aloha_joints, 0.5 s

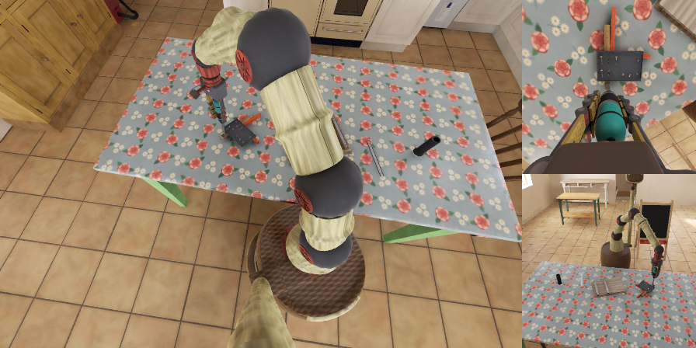R joints -13 23 22 81 3 56 73, 640 157 928, -3 3 -100, -88 -47 1, 34. Torso joints 155. Base. Camera 35 175 1622, 38 -13 -91, -31 -95 0
[-0.231, 0.399, 0.390, 1.414, 0.052, 0.969, 1.283, 0.26, 0.155, 0.000, 0.000, 0.000]

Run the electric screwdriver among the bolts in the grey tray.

[-0.232, 0.400, 0.393, 1.416, 0.051, 0.962, 1.284, 0.00, 0.155, 0.000, 0.000, 0.000]
